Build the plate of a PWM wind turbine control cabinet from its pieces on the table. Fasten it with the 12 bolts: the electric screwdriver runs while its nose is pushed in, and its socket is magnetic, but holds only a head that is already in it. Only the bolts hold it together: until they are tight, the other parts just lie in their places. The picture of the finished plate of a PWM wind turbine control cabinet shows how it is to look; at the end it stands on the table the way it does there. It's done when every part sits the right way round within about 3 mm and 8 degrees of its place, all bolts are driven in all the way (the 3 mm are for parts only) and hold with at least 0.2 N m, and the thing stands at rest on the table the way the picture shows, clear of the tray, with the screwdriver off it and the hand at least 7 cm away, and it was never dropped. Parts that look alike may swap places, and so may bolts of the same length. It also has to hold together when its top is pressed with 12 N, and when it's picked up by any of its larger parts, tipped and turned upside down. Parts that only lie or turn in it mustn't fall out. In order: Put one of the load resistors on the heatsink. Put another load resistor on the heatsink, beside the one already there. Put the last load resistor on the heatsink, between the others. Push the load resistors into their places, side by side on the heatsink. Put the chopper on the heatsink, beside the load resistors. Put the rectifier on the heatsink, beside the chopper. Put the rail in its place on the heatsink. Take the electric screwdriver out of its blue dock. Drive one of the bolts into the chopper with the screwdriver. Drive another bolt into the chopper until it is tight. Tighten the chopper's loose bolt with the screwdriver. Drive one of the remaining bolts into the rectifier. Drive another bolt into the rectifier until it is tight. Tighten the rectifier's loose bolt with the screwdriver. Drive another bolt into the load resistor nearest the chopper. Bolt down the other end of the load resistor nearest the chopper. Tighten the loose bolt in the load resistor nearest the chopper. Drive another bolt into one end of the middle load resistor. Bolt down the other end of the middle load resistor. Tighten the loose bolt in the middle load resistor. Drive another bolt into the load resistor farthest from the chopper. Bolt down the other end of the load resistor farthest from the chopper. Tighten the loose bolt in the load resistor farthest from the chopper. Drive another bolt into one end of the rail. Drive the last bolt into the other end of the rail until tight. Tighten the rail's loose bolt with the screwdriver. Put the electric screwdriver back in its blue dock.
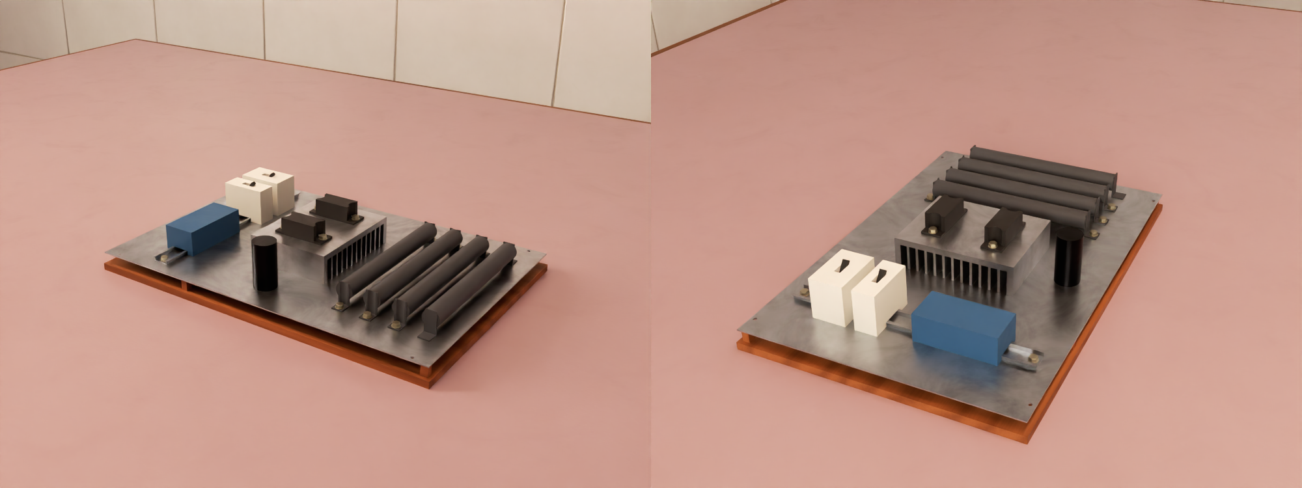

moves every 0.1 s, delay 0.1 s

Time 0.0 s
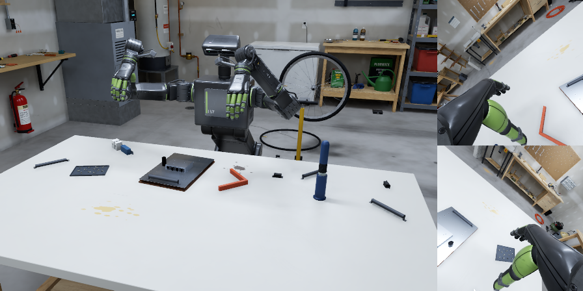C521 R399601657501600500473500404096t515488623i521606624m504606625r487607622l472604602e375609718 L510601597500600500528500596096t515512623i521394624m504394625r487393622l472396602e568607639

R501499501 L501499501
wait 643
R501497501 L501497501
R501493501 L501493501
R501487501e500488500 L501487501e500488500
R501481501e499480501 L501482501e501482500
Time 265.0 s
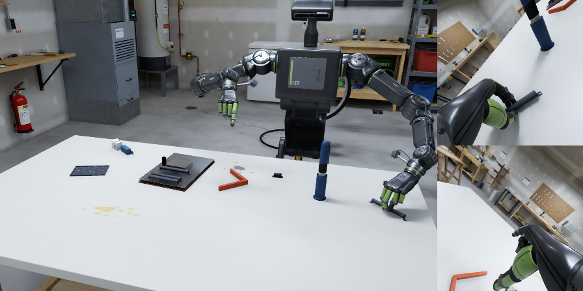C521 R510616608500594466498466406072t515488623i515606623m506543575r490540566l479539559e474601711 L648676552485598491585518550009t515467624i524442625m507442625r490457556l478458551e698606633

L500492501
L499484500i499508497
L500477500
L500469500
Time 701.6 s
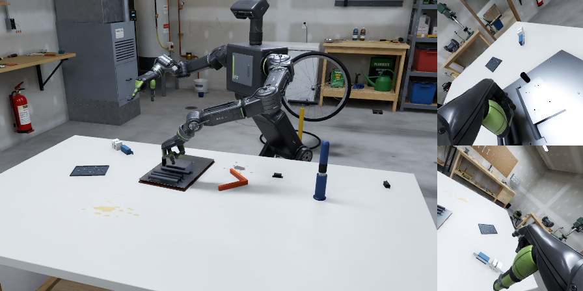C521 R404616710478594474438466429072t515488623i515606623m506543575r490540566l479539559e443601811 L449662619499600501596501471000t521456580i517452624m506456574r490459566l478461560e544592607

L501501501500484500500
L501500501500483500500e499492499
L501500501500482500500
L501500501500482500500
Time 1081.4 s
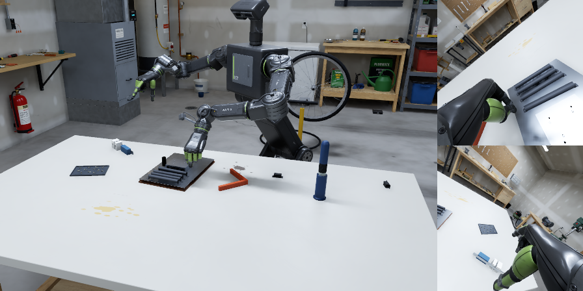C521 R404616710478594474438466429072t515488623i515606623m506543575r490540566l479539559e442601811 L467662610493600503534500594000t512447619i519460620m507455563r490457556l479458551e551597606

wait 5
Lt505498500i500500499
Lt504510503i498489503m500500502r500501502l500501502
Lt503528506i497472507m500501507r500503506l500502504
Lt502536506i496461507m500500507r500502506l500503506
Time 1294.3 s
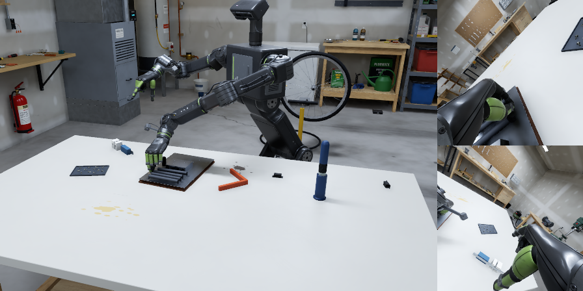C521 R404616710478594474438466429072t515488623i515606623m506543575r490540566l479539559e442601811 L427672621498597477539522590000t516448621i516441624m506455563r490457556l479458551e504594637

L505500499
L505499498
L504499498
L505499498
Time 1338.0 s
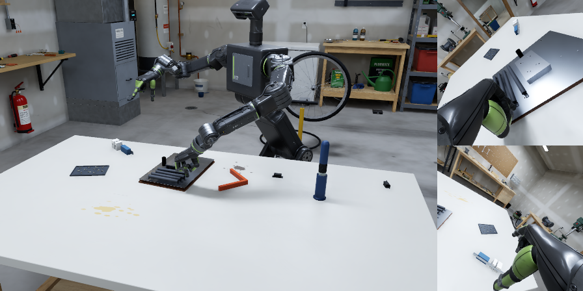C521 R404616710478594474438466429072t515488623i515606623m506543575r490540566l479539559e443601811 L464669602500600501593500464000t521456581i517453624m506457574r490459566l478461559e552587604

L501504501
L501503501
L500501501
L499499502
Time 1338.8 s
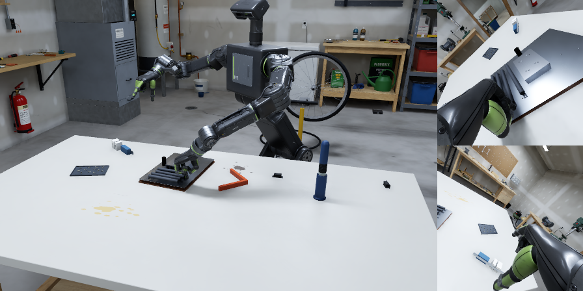C521 R404616710478594474438466429072t515488623i515606623m506543575r490540566l479539559e443601811 L464672603500600501593500464000t521456581i517453624m506457574r490459566l478461559e551589604

hold
L500499502
L499499502
hold
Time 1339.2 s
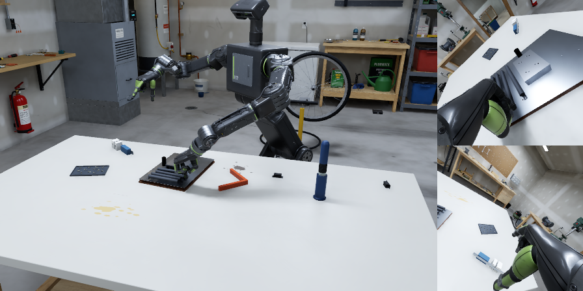C521 R404616710478594474438466429072t515488623i515606623m506543575r490540566l479539559e443601811 L463671604500600501593500464000t521456581i517454624m506457574r490459566l478461559e551589604

hold
hold
hold
hold
Li500497501
hold
hold
Li499497501
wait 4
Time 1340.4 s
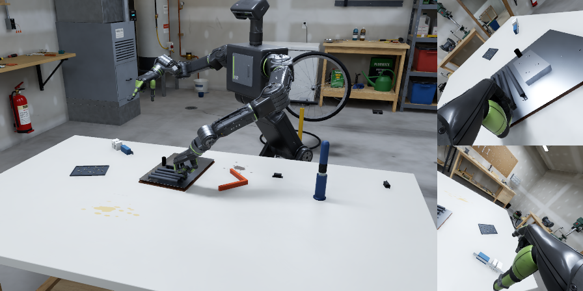C521 R404616710478594474438466429072t515488623i515606623m506543575r490540566l479539559e443601811 L463671604500600501593500464000t521456580i517452625m506457574r490459566l478461559e550589605

Li500499500
Li499500500
Li499500500
Li500499500
Li500501500
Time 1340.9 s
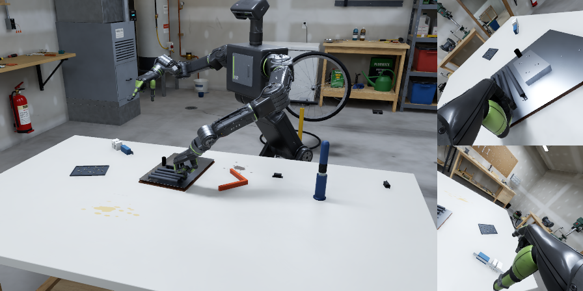C521 R404616710478594474438466429072t515488623i515606623m506543575r490540566l479539559e443601811 L463671604500600501593500464000t521456580i517452625m506457574r490459566l478461559e550589605

hold
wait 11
Li500499500
hold
Li500501500
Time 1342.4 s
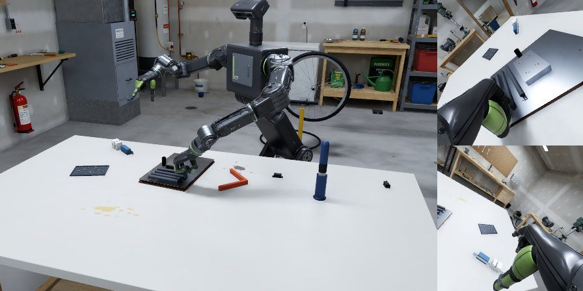C521 R404616710478594474438466429072t515488623i515606623m506543575r490540566l479539559e443601811 L463671604500600501593500464000t521456580i517453624m506457574r490459566l478461559e550589605

Li500500501
hold
Li500499500
hold
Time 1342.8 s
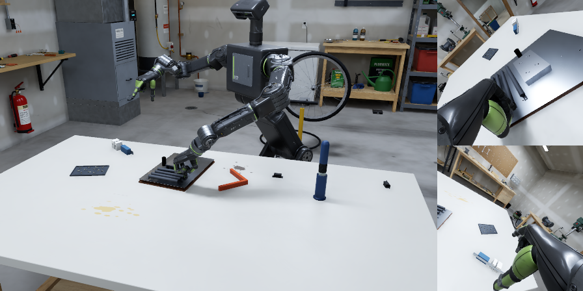C521 R404616710478594474438466429072t515488623i515606623m506543575r490540566l479539559e443601811 L463671604500600501593500464000t521456580i518454624m506457574r490459566l478461559e550589605

hold
Li500498501
hold
hold
hold
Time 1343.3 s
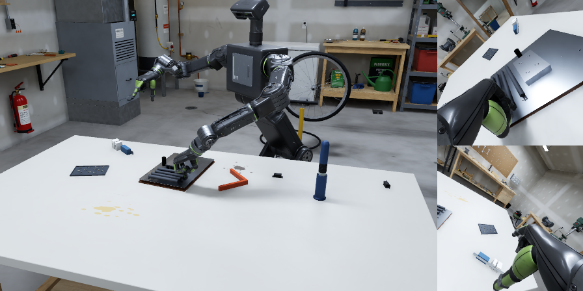C521 R404616710478594474438466429072t515488623i515606623m506543575r490540566l479539559e443601811 L463671604500600501593500464000t521456580i518453624m506457574r490459566l478461559e550589605

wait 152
L500498501
L500498502
L500499502
L500500502i499499500
L500499502
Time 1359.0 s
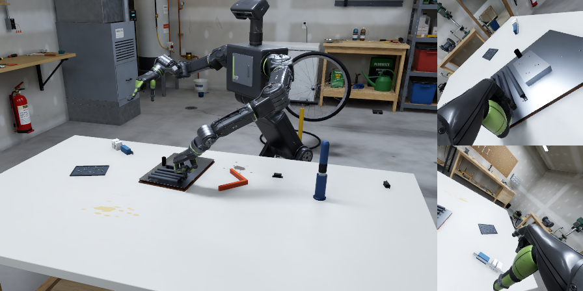C521 R404616710478594474438466429072t515488623i515606623m506543575r490540566l479539559e443601811 L462671604500600501593500464000t521456580i518453624m506457574r490459566l478461559e550589605

L500499502
Li500498501
hold
Li500498501
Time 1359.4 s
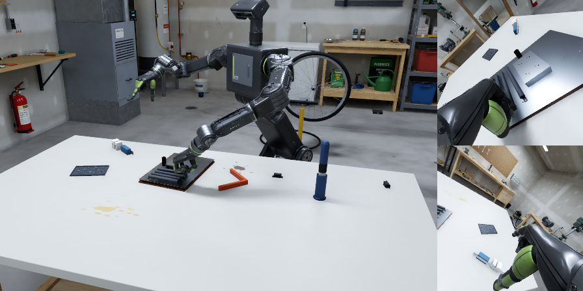C521 R404616710478594474438466429072t515488623i515606623m506543575r490540566l479539559e443601811 L462671605500600501593500464000t521456580i518455624m506457574r490459566l478461559e550589605

L501499500i499498501
L502499500
L503497499
L503495500
L502493500
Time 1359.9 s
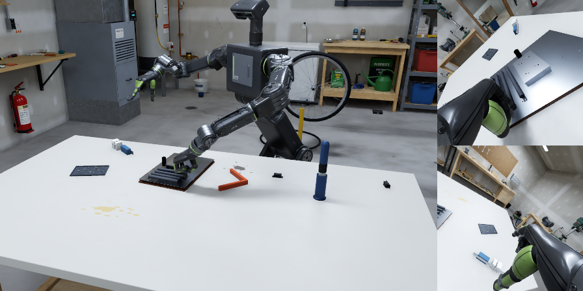C521 R404616710478594474438466429072t515488623i515606623m506543575r490540566l479539559e443601811 L463671604500600501593500464000t521456580i517452624m506457574r490459566l478461559e550589604

L502490500
L502488504
L502487510
L502489516e501488498
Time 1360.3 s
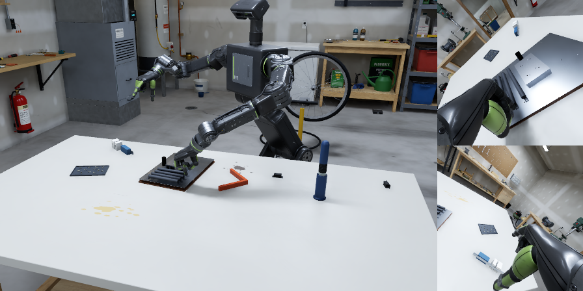C521 R404616710478594474438466429072t515488623i515606623m506543575r490540566l479539559e443601811 L463667605500600501593500464000t521456580i517452625m506457574r490459566l478461559e552587604

L502494521
L502497523
L502498522
L502498517
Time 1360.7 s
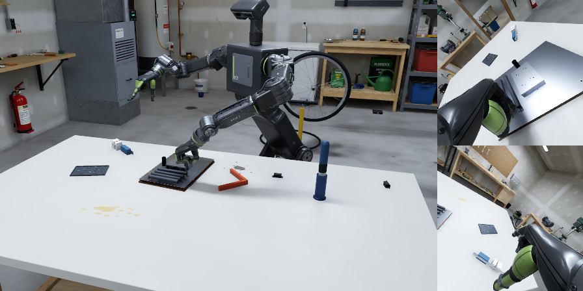C521 R404616710478594474438466429072t515488623i515606623m506543575r490540566l479539559e443602811 L464665613500600501593500464000t521456580i517452625m506457574r490459566l478461559e552582603

L501499509
hold
hold
hold
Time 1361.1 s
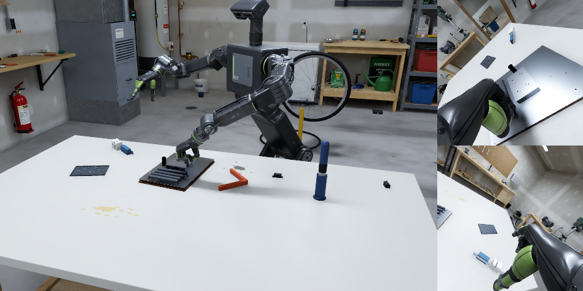C521 R404616710478594474438466429072t515488623i515606623m506543575r490540566l479539559e443602811 L464665617500600501593500464000t521456580i517452625m506457574r490459566l478461559e552581603

hold
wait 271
L501503500
L500508500
L500510501
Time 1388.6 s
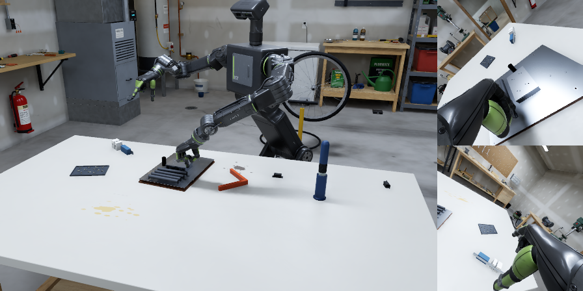C521 R404616710478594474438466429072t515488623i515606623m506543575r490540566l479539559e443602811 L464666617500600501593500464000t521456580i517452625m506457574r490459566l478461559e552581603

L500510501
L500507501
L501505501
L501503500
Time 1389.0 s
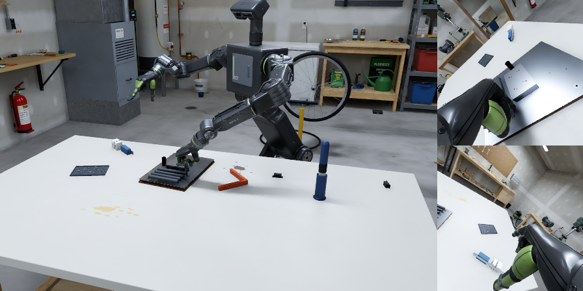C521 R404616710478594474438466429072t515488623i515606623m506543575r490540566l479539559e443602811 L463670617500600501593500464000t521456580i517452625m506457574r490459566l478461559e551584604

L501502500e497499500
Re499500499 L501501500
L501500500
L500498498
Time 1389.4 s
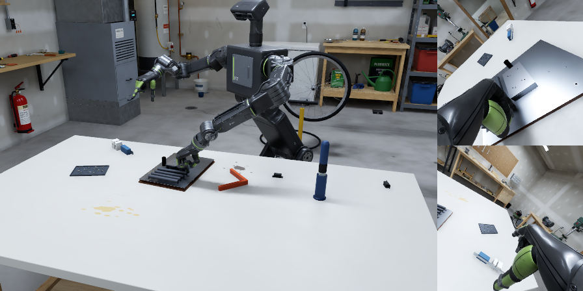C521 R404616710478594474438466429072t515488623i515606623m506543575r490540566l479539559e442602811 L464671617500600501593500464000t521456580i517452625m506457574r490459566l478461559e550584604

hold
L500499499
L500500499
L500500499i500501500
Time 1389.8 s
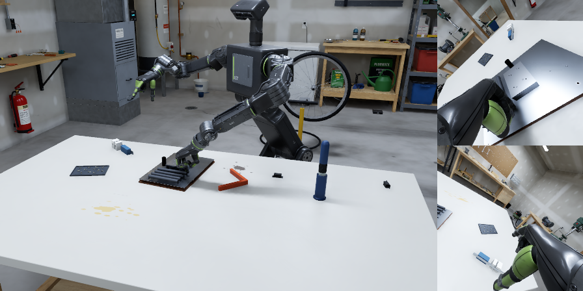C521 R404616710478594474438466429072t515488623i515606623m506543575r490540566l479539559e442601811 L463671617500600501593500464000t521456580i517452625m506457574r490459566l478461559e550584604

hold
hold
Li500499500
hold
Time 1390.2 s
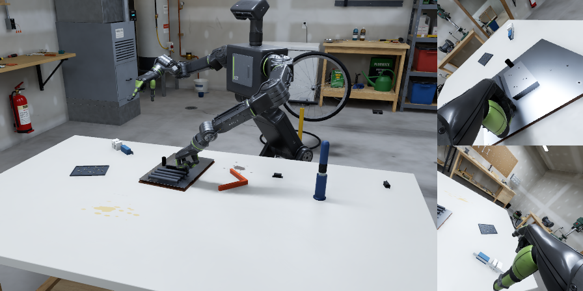C521 R404616710478594474438466429072t515488623i515606623m506543575r490540566l479539559e442601811 L463672616500600501593500464000t521456580i517453624m506457574r490459566l478461559e549585604

hold
Li500498501
Li500498501
hold
hold
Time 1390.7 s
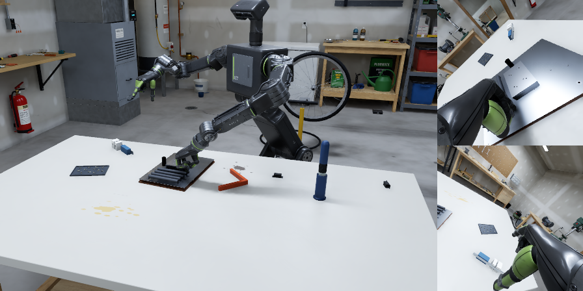C521 R404616710478594474438466429072t515488623i515606623m506543575r490540566l479539559e442601811 L463672616500600501593500464000t521456580i518453624m506457574r490459566l478461559e549585604

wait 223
L500499500
L500499499
L500500499
L500500499
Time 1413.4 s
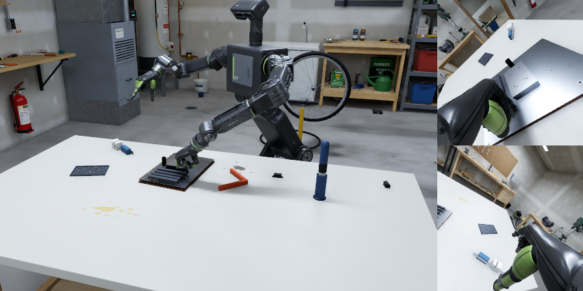C521 R404616710478594474438466429072t515488623i515606623m506543575r490540566l479539559e442601811 L463672616500600501593500464000t521456580i518452624m506457574r490459566l478461559e549585604

Li499500500
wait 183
L501499500
L501499499
hold
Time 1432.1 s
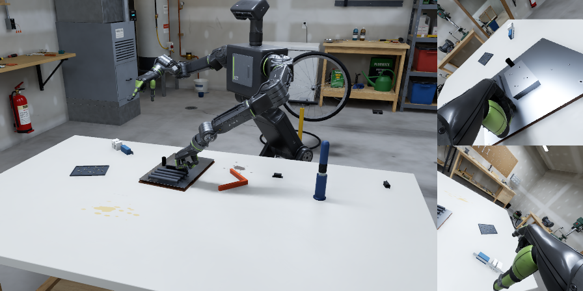C521 R404616710478594474438466429072t515488623i515606623m506543575r490540566l479539559e442601811 L463672616500600501593500464000t521456580i517453624m506457574r490459566l478461559e549585604

L500499498
hold
hold
Li500499500
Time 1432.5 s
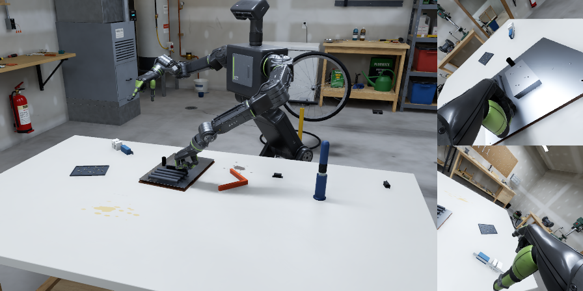C521 R404616710478594474438466429072t515488623i515606623m506543575r490540566l479539559e442601811 L463672615500600501593500464000t521456580i517452624m506457574r490459566l478461559e549586604

hold
hold
hold
hold
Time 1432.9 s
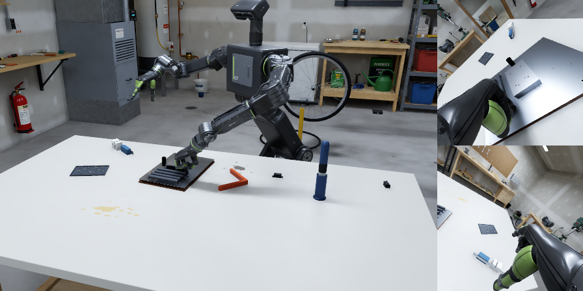C521 R404616710478594474438466429072t515488623i515606623m506543575r490540566l479539559e442601811 L463672615500600501593500464000t521456580i518454624m506457574r490459566l478461559e549586604

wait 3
Li499497501
Li499496501
hold
Li499496501
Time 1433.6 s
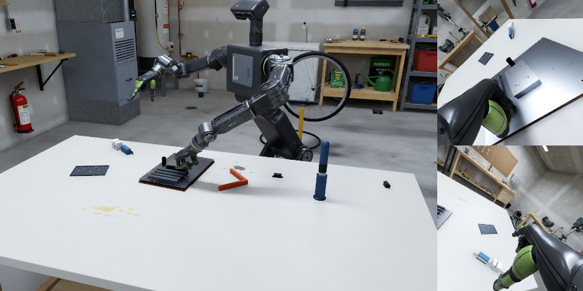C521 R404616710478594474438466429072t515488623i515606623m506543575r490540566l479539559e442601811 L463672615500600501593500464000t521456580i517454624m506457574r490459566l478461559e549586604

hold
Li499495502
hold
hold
hold
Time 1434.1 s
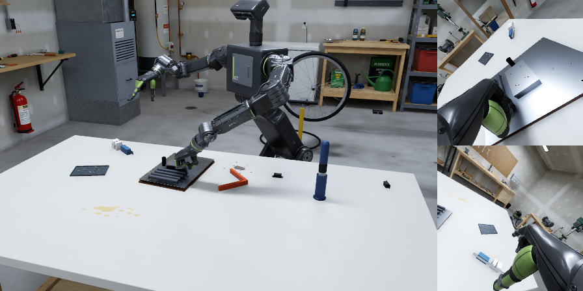C521 R404616710478594474438466429072t515488623i515606623m506543575r490540566l479539559e442601811 L463672615500600501593500464000t521456580i517450625m506457574r490459566l478461559e549586604

Li500501500
hold
hold
Li500502499
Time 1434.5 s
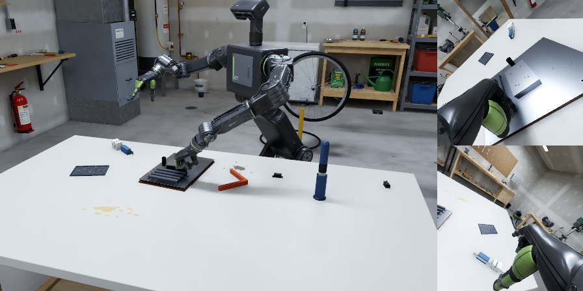C521 R404616710478594474438466429072t515488623i515606623m506543575r490540566l479539559e442601811 L463672615500600501593500464000t521456580i517450625m506457574r490459566l478461559e549586604

hold
hold
hold
Li500498501
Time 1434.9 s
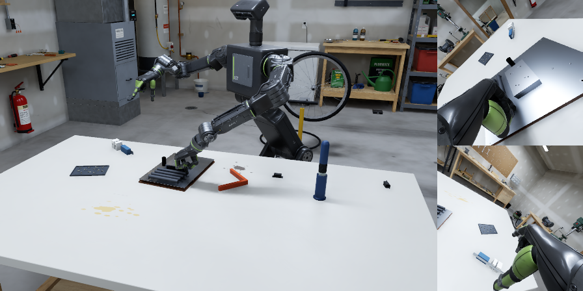C521 R404616710478594474438466429072t515488623i515606623m506543575r490540566l479539559e442601811 L463672615500600501593500464000t521456580i518454624m506457574r490459566l478461559e549586604

hold
hold
Li499498501
hold
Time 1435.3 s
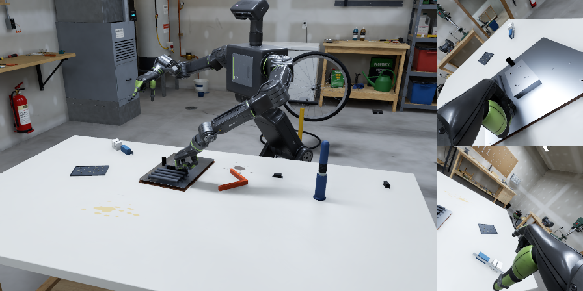C521 R404616710478594474438466429072t515488623i515606623m506543575r490540566l479539559e442601811 L463672615500600501593500464000t521456580i518453624m506457574r490459566l478461559e549586604

hold
hold
hold
Li499498501
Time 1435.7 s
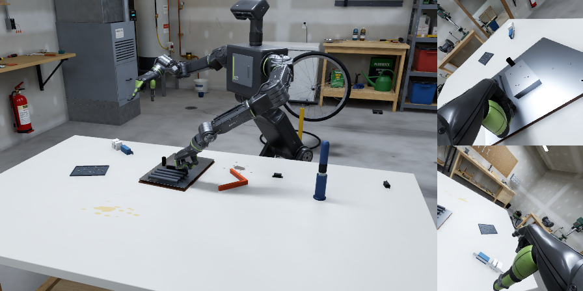C521 R404616710478594474438466429072t515488623i515606623m506543575r490540566l479539559e442601811 L463672615500600501593500464000t521456580i517453624m506457574r490459566l478461559e549586604

hold
hold
Li500499500
Li500501500
hold
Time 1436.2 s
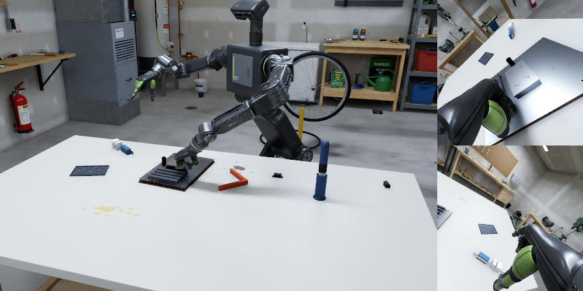C521 R404616710478594474438466429072t515488623i515606623m506543575r490540566l479539559e442601811 L463672615500600501593500464000t521456580i517451625m506457574r490459566l478461559e549586604

Li499500500
Li499500500
Li500499500
hold
hold
